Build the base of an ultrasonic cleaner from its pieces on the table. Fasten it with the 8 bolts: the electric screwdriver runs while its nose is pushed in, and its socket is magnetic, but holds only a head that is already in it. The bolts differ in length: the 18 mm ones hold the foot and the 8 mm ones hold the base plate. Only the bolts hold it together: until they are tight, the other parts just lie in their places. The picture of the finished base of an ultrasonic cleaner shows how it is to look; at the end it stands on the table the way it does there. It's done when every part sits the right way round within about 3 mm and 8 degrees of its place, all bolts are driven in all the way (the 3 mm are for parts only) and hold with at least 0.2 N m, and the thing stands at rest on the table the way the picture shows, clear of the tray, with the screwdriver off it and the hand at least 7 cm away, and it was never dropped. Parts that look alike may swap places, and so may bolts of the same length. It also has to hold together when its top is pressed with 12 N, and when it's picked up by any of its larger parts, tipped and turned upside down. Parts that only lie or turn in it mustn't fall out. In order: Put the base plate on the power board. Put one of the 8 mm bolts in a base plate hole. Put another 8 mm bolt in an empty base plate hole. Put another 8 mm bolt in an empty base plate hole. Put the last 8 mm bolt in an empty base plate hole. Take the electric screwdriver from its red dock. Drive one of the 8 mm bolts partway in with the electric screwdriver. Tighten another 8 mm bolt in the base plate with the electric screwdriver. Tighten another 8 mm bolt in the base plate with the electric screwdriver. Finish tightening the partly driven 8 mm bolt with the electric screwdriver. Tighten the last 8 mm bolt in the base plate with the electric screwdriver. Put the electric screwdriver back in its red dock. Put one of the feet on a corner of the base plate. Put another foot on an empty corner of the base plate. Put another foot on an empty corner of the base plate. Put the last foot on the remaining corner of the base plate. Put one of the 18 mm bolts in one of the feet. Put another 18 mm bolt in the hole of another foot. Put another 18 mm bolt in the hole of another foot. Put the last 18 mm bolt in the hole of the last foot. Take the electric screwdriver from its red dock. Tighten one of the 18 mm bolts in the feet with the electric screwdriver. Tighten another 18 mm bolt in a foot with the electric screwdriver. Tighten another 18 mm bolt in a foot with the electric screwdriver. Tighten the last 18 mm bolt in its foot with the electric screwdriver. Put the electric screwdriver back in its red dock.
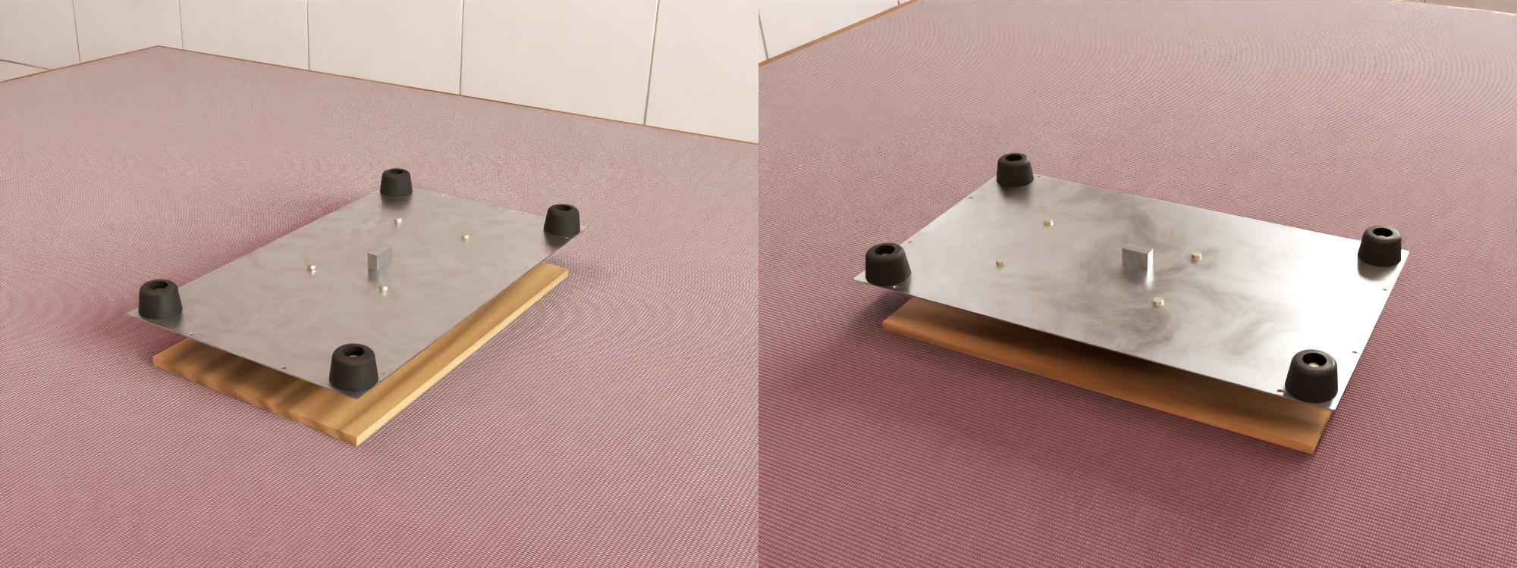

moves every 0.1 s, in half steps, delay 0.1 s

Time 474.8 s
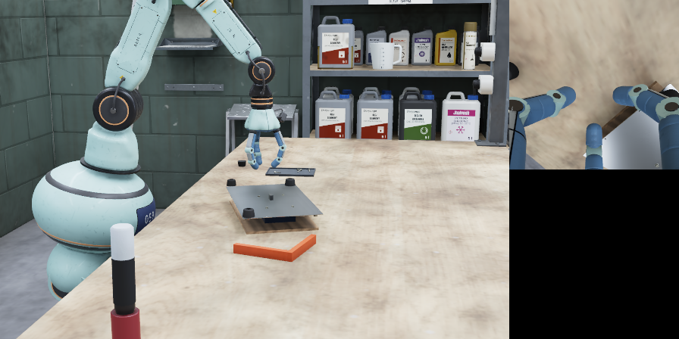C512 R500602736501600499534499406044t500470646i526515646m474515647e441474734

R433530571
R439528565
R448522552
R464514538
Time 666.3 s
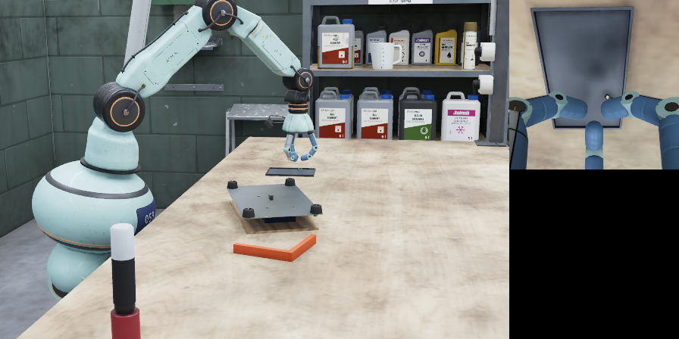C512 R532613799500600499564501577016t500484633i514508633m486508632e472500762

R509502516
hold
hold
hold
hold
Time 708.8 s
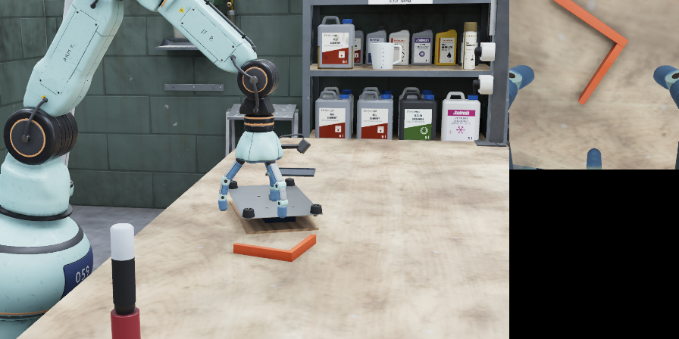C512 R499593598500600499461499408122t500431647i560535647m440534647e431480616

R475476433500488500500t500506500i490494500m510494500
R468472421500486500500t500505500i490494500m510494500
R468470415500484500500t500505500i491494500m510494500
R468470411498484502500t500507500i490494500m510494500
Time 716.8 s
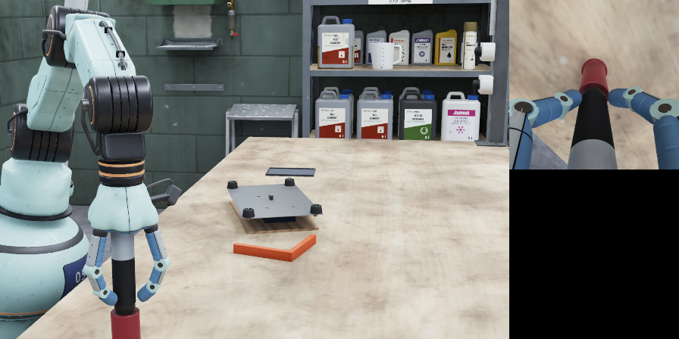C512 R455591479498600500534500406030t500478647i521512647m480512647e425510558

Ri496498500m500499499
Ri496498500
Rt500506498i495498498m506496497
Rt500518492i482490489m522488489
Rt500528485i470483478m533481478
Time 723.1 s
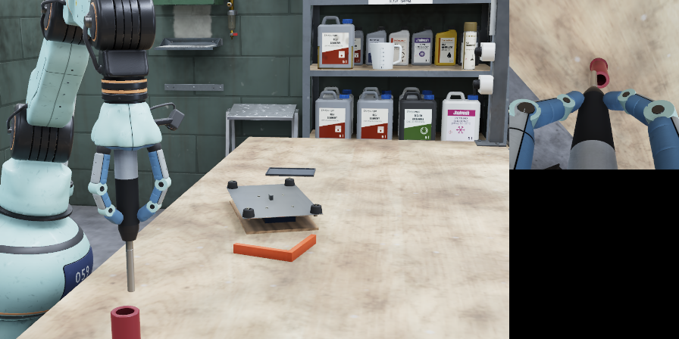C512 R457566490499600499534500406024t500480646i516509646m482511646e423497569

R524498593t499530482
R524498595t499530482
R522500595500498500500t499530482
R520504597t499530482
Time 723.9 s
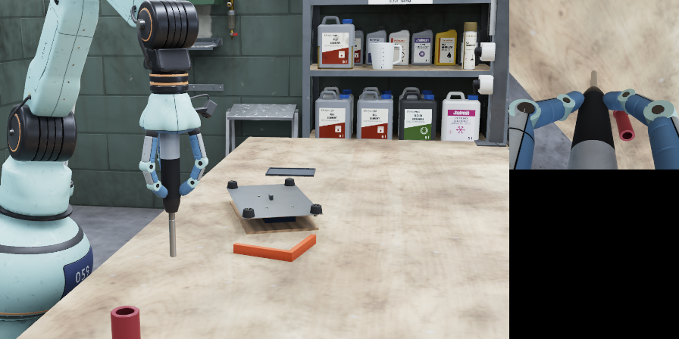C512 R467567532499600499536500407024t500480646i516509646m482511646e420478600

R522504593502498500500t499530482
R524506595t499530482
R522506595t499530482
R522504595502498500500t499530482
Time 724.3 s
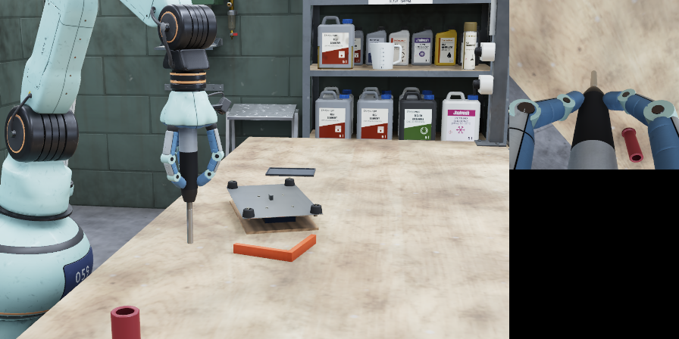C512 R473569555499600499537500407024t500480646i516509646m482511646e416474610

R522500595t499530482i467481473
R522498599t499530482
R522500599t499530482
R524502595502498500500t499530482
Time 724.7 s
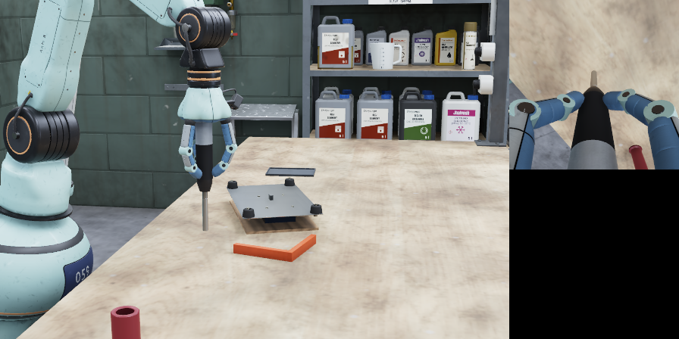C512 R478569577499600499538499408024t500480646i516509646m482511646e412472618

R524504595t499530482
R522504597t499530482
R522504597502498500500t499530482
R522504595t499530482
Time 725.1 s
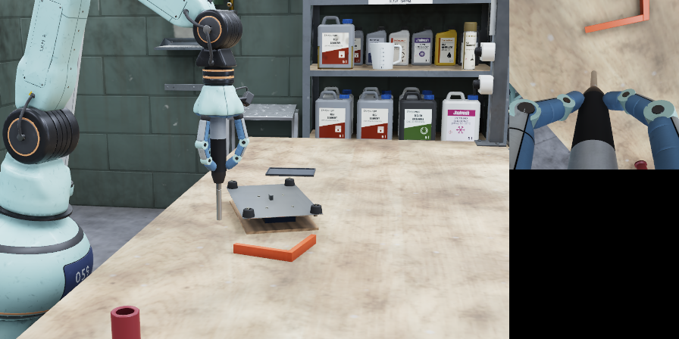C512 R482571595499600499539499408024t500480646i516509646m482511646e409471621

R524504595t499530482
R522504597t499530482
R520504597502498500500t499530482
R520502593t499530482
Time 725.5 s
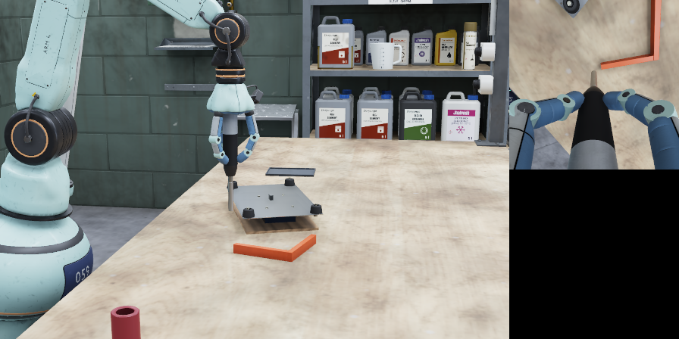C512 R487572616499600498540499408024t500480646i516509646m482511646e410471622

R520502587t499530482m534476472
R520504579t499530482
R515504561502498500500t499530482
R510502538t499530482
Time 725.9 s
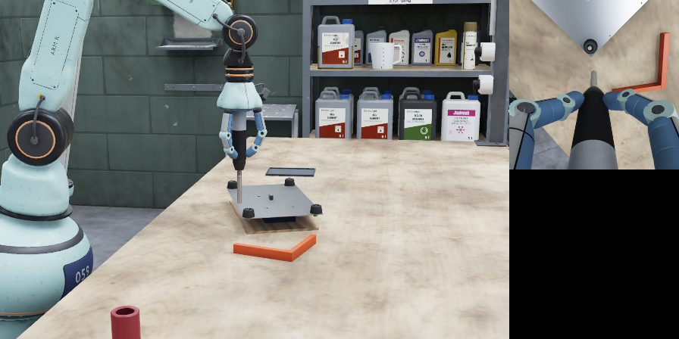C512 R491573633499600499541499409024t500480646i516509646m482510646e414472624

R505502520t499530482
Rt499530482
Rt499530482
Rt499530482
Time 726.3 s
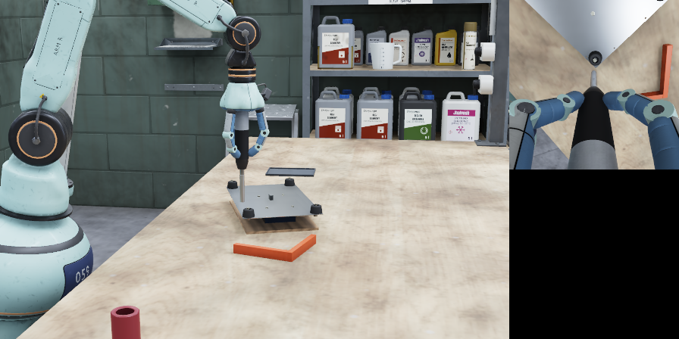C512 R492573636499600499541500409024t500480646i516509646m482510646e415472624

Rt499530482
Rt499530482
Rt499530482
Rt499530482
Rt499530482
Rt499530482
Rt499530482
Rt499530482m535477472
Rt499530482
Rt499530482i468482474
Rt499530482
Rt499530482
Rt499530482
Rt499530482
Rt499530482
Rt499530482
Rt499530482
Rt499530482
Rt499530482
Rt499530482
Rt499530482
Rt499530482
Rt499530482
Rt499530482
Rt499530482
Rt499530482
Rt499530482
Rt499530482
Rt499530482
Rt499530482
Rt499530482
Rt499530482
Rt499530482
Rt499530482
Rt499530482
Rt499530482
Rt499530482
Rt499530482
Rt498530482
R502498502t498530482
R504500504t498530482
R506504508t498530482
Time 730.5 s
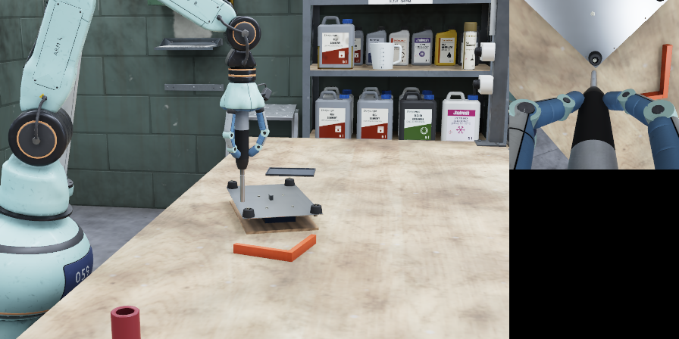C512 R492573636499600499541500409024t500480646i516509646m482511646e415472624

R511508514t498530482
R513512515500500498500t498530482
R509512512t498530482
R504510506t498530482
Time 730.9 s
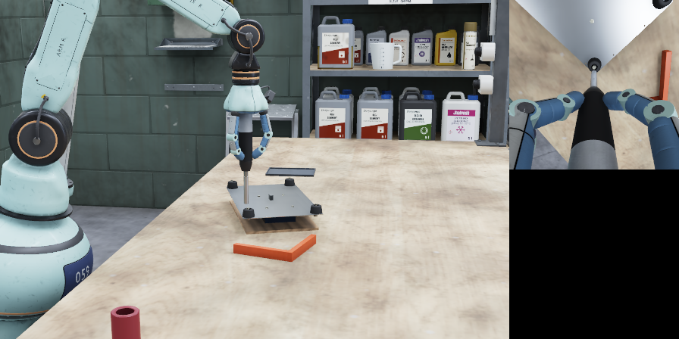C512 R494576639500600499541499409024t500480646i516509646m482511646e418473625

R502506502t498530482
R500506500t498530482
R498504500t498530482
R498504500t498530482
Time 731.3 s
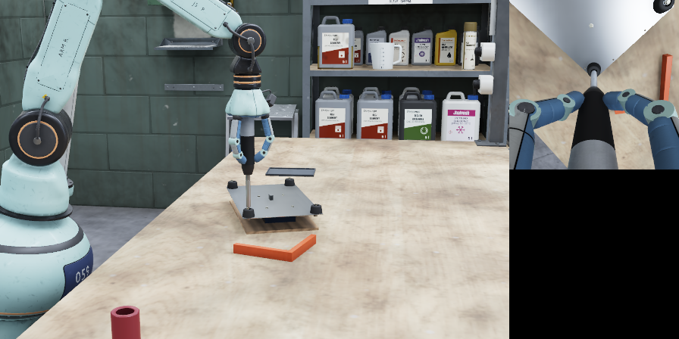C512 R495578639500600499541499409024t500480646i516509646m482511646e419474625

R500506500t498530482
R500510500t498530482i469482475m534477473
R500510500t498530482m535477472
R500510500t498530482m534477473
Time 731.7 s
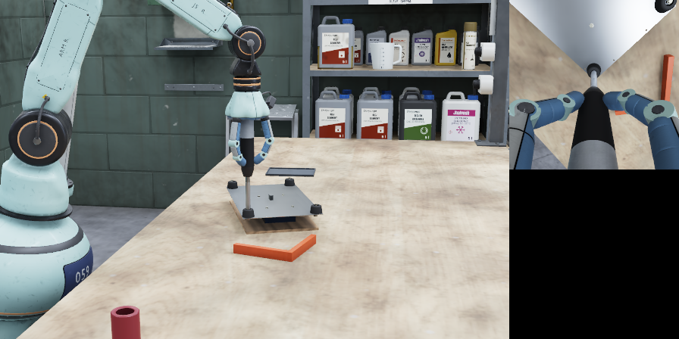C512 R495579639500600499541499409023t500480646i516509646m482511646e420474625

Rt498530482
Rt498530482
Rt498530482
R502506500t498530482m535477473
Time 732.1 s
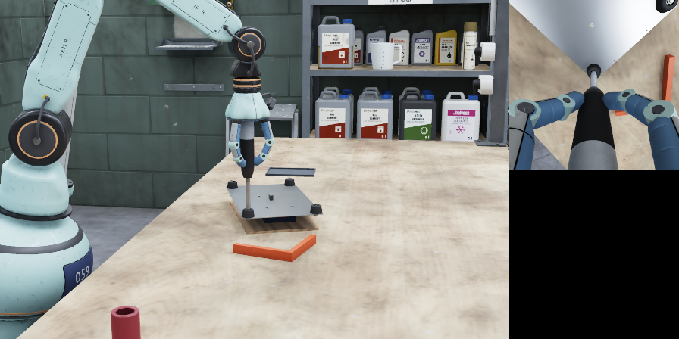C512 R495579639500600499541499409023t500480646i516509645m482511646e420474626

Rt498530482
R500506502t498530482m534477474
Rt498530482
R498506500t498530482
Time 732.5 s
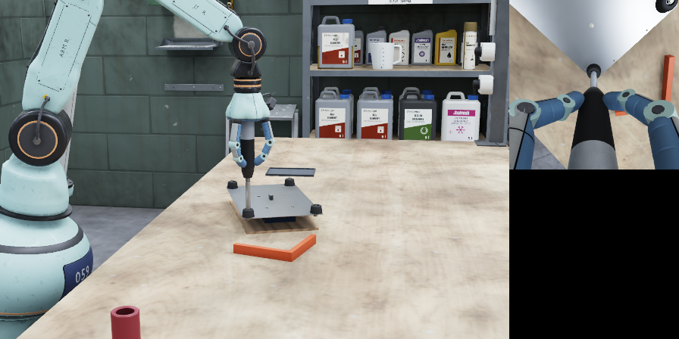C512 R495579639500600499541499409023t500480646i516509645m482511646e420474626

Rt498530482m534477473
Rt498530482m535477473
R500506500t498530482
Rt498530482
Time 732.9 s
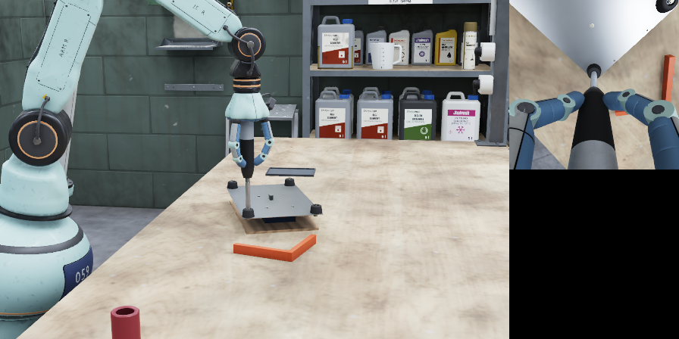C512 R494579639500600499541499409023t500480646i516509645m482511646e420474626

Rt498530482
Rt498530482
Rt498530482
R502506500t498530482
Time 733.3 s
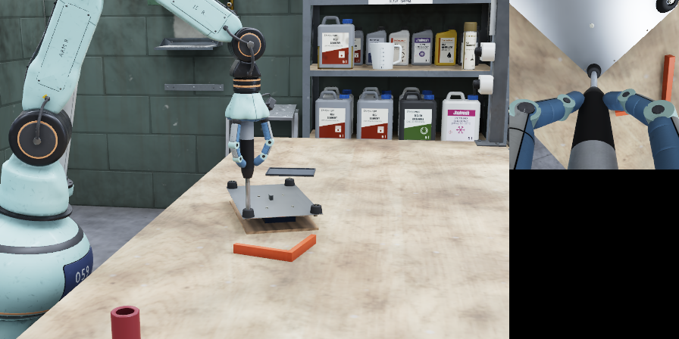C512 R494579639500600499541499409023t500480646i516509645m482511646e420474626

Rt498530482
Rt498530482
Rt498530482
Rt498530482i469482476
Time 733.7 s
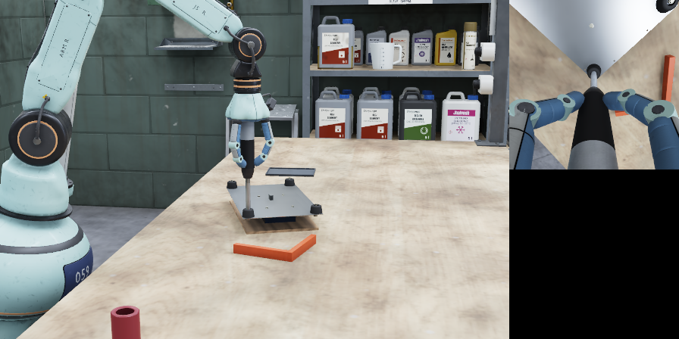C512 R495579639500600499541499409023t500480646i516509645m482511646e420474626

Rt498530482m534477473
Rt498530482
Rt498530482
Rt498530482
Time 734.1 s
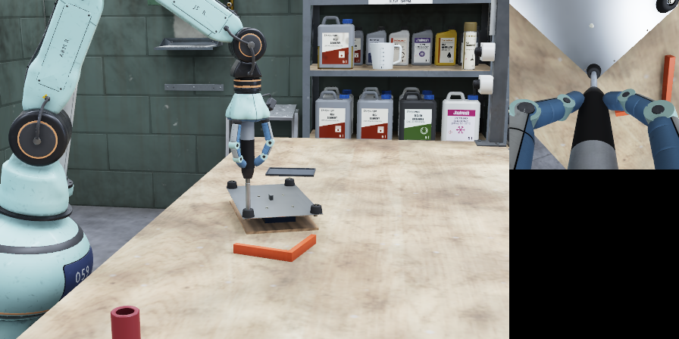C512 R495580639500600499541499409023t500480646i516509646m482511646e420474626

Rt498530482
Rt498530482
R500508500t498530482
R500510500t498530482
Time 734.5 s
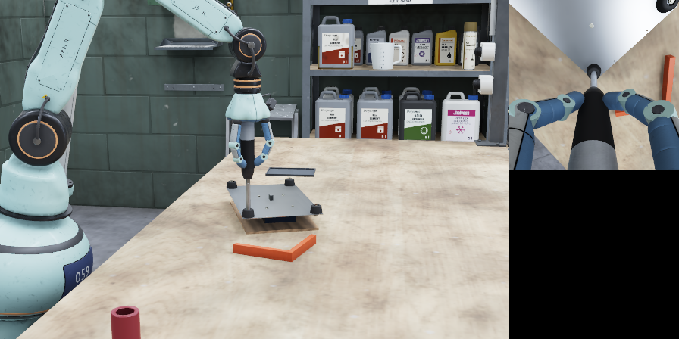C512 R495580639500600499541499409023t500480646i516509646m482511646e420474626

R500512500t498530482
R500514500t498530482
R500514500t498530482m534477474
Rt498530482i470482476
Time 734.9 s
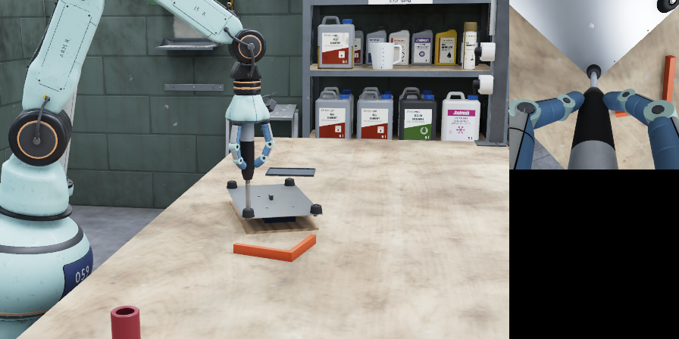C512 R495580639500600499541499409023t500480646i516509645m482511646e421474626

Rt498529482
Rt498529482
Rt498529482
Rt498529483
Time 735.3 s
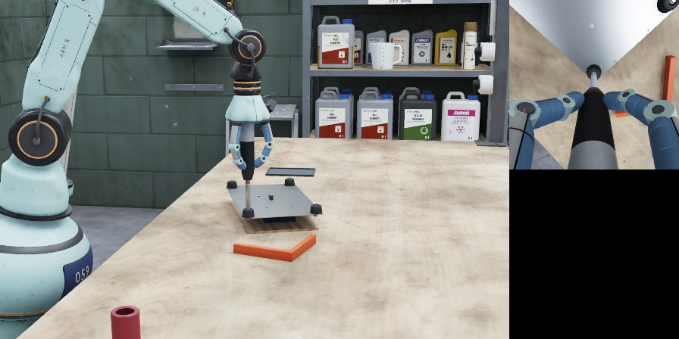C512 R495580639500600499541499409023t500480646i516509645m482511646e421474626

Rt498529483
Rt498529483
R500514500t498529483
Rt498529483
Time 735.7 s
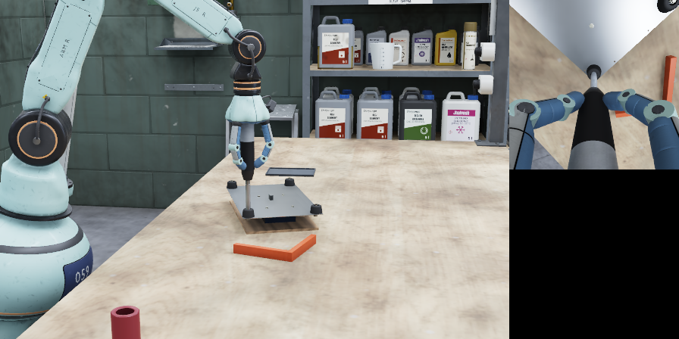C512 R495581639500600499541499409023t500480646i516509645m482511646e421474626

Rt498529482
Rt498529483i470483477
R500514500t498529483
Rt498529483
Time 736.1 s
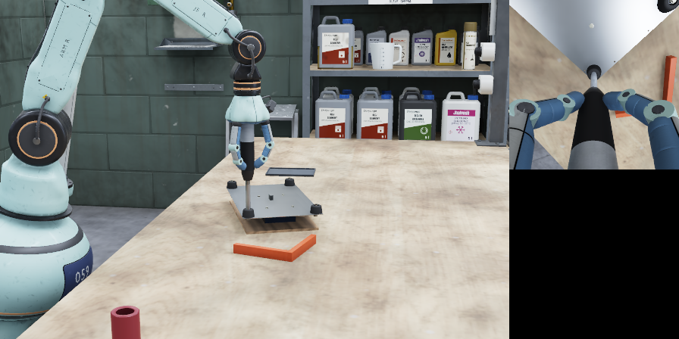C512 R495581639500600499541499409023t500480646i516509645m482511646e421474626

R500514500t498529483
Rt498529483
R500514500t498529483
Rt498529483
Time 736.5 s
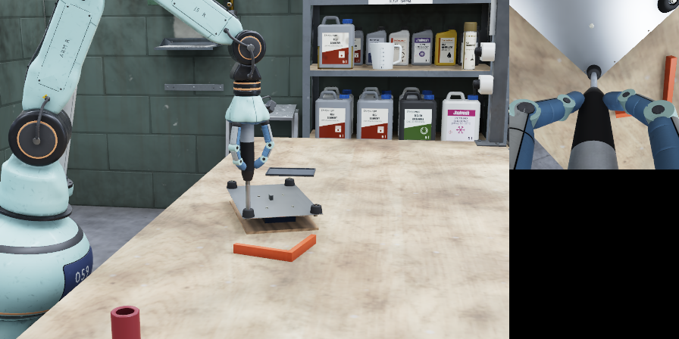C512 R495581639500600499541499409023t500480646i516509645m482511646e421474626

Rt498529483
Rt498529483
R500514500t498529483
R500516500t498529483
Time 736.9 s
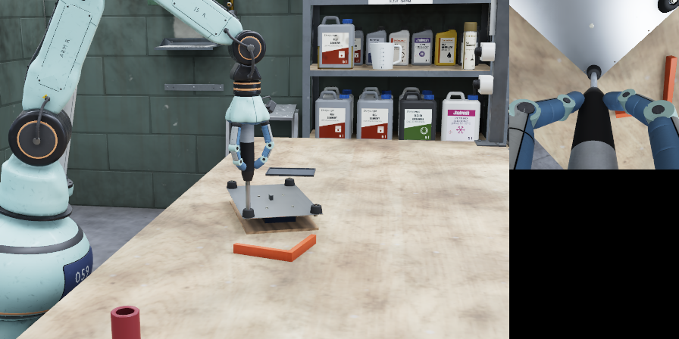C512 R495581639500600499541499409023t500480646i516509645m482511646e421474626

Rt498529483
Ri467481474m536479472
hold
R502516500
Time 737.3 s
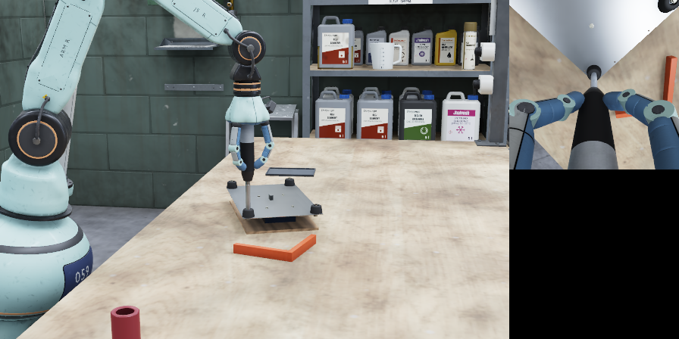C512 R495581639500600499541499409023t500480646i516509645m482511646e421474626

hold
hold
Rm531475473
R502516502
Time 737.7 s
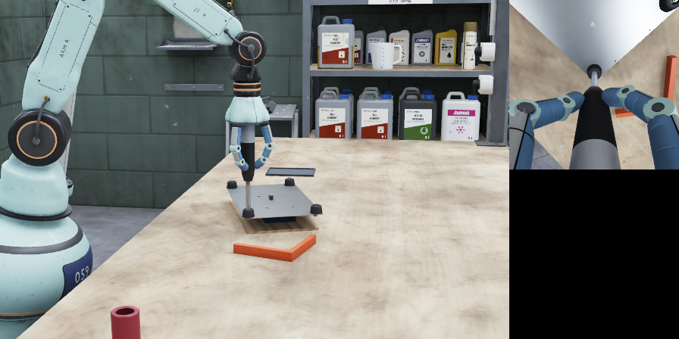C512 R495581639499600499542499409023t500480646i519506645m486514645e421475626

R500518502
hold
hold
hold
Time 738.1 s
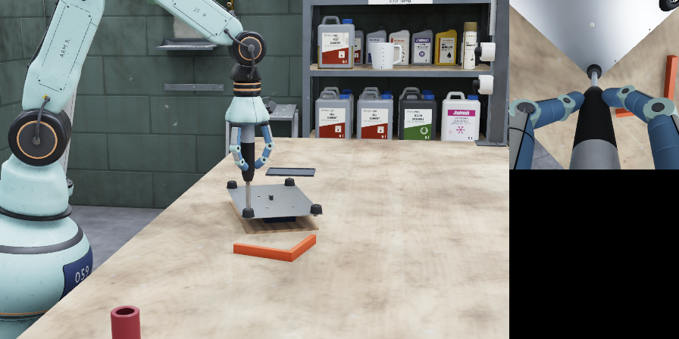C512 R494581639499600499541499409023t500480646i519506645m486514645e421475626

hold
hold
hold
hold
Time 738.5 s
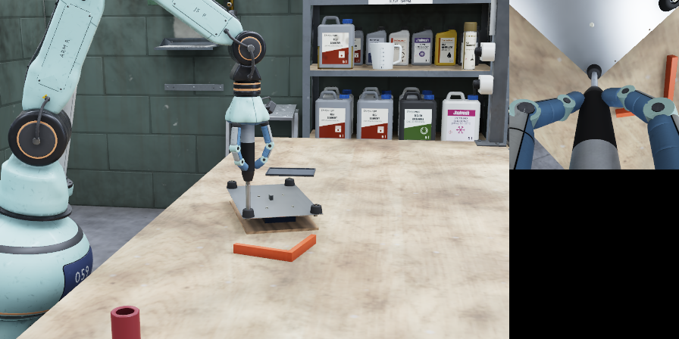C512 R494581639499600499541499409023t500480646i519506645m486514645e421475626

hold
hold
hold
hold
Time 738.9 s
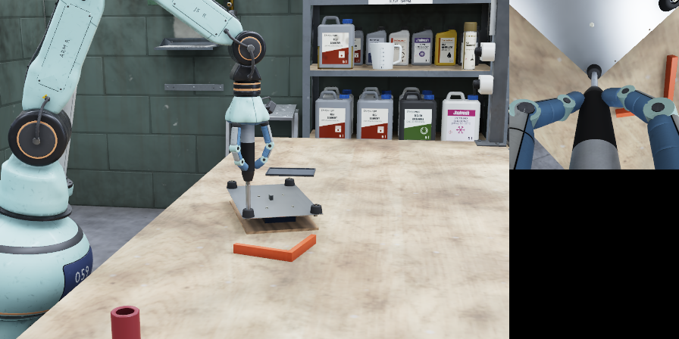C512 R494581639500600499541499409023t500480646i519506645m486514645e421475626

hold
R502520500t500523488i471487482m525481482
Rt500508497i489495496m509493496
Rt500499500i501500500m499500500
